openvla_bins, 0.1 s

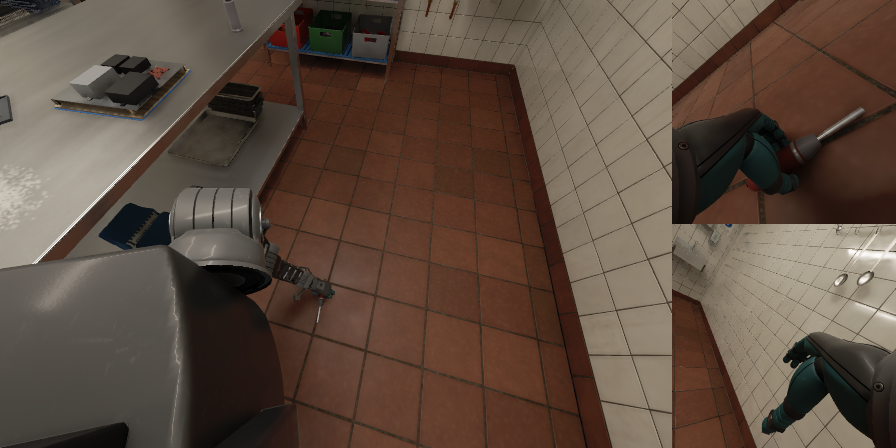R 445 388 205, 43 22 88, 75 -62 -22, 87, tips 15 -4 125, 21 98 125, 3 97 125, -13 98 122. L -68 347 1109, -8 47 88, -98 -18 0, 42, tips 15 -18 124, 24 -75 125, 6 -76 125, -10 -40 65. Base. Head 80 60. Camera 1155, 0 -50 -87

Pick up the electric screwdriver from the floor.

128 128 128 128 128 128 232 128 128 128 128 128 128 128 128 128 128 128 128 128 129 127 128 128 128 112 128 128 128 128 128 128 128 128 128 128 128 128 128 128 128 128 128
